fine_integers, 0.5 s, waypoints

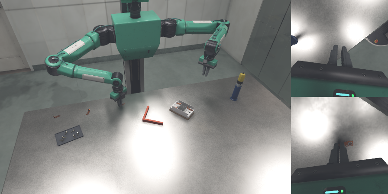R 445 -210 21, -1 0 -100, -59 81 0, 4. L 434 400 153, 0 0 -100, -81 -58 1, 11. Base. Camera 1457 -287 943, -74 19 -65, 25 97 -1
44468,-21016,2120,9735,-29782,-16,372,43437,40034,15283,27880,-14375,-29,1073,0,0,0

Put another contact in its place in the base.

49113,-7882,5791,17471,-26151,21,426,43461,40085,15252,27880,-14376,-33,1073,0,5,0
